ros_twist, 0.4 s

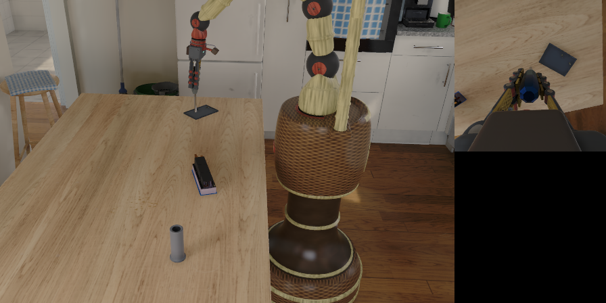R 562 -189 204, 10 -1 -100, -23 -97 -1, 29. Base. Camera 330 1735 944, 4 -87 -49, -100 -5 1

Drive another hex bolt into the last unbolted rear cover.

twist: {linear: {x: 0.018, y: -0.207, z: -0.046}, angular: {x: 0.03, y: 0.00, z: 0.68}}
gripper: {position: 0.015}
cmd_vel: {linear: {x: 0.000, y: 0.000}, angular: {z: 0.000}}
